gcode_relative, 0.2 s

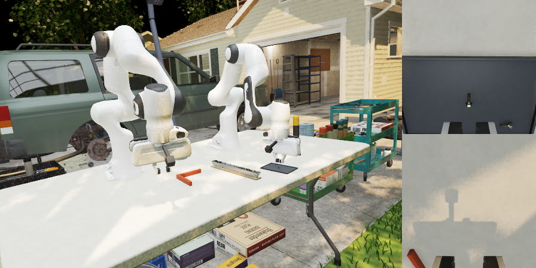R 570 -432 160, -13 4 -99, -26 -97 -1, 24. L 572 202 41, 1 -8 -100, -100 -8 0, 11. Camera 1389 -882 447, -78 60 -19, 62 78 -8

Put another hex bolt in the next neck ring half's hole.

T2 G91 G1 X0.4 Y-1.0 Z-4.0 A0.0 B0.0 C-1.0 S11.4
